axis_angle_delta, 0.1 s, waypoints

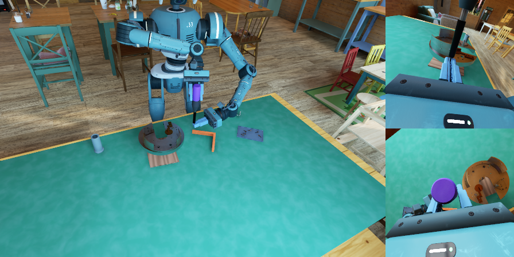R 532 32 303, 57 -5 -82, -9 -100 0, 35. L 527 41 143, 25 -95 -17, -97 -26 0, 3. Base. Camera 1368 -167 876, -73 17 -66, 18 98 6

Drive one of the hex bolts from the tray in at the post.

right position: -0.2 0.0 -0.1; rotation: 0.01 -0.02 1.00 18.7; gripper: 0.1
left position: -0.1 0.0 0.0; rotation: -0.82 -0.17 -0.55 0.1; gripper: 0.0
base: 0.0 0.0 0.0
